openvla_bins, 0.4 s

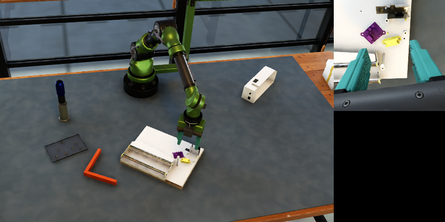R 83 123 1545, -7 73 68, 95 26 -18, 59. Camera 1243, 7 -73 -68

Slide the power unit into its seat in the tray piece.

126 136 131 131 128 123 102
